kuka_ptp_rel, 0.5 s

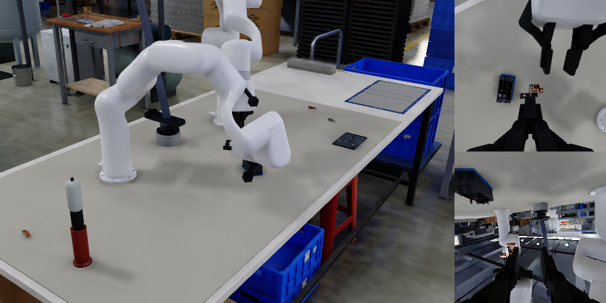R joints 19 45 -20 86 43 123 26, 433 -154 158, -84 46 -27, -50 -86 9, 33. L joints 37 2 13 127 -2 35 25, 390 -71 191, 19 -21 -96, -46 -88 11, 0. Camera 1234 -1352 788, -52 75 -41, 82 58 2

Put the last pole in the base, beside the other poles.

R: PTP_REL {A1 0.33, A2 -5.19, A3 -4.11, A4 10.06, A5 -5.83, A6 -1.53, A7 -7.38}
L: PTP_REL {A1 0.65, A2 1.74, A3 -0.96, A4 0.57, A5 -4.14, A6 4.03, A7 32.97}
L: GRIP(0.1)
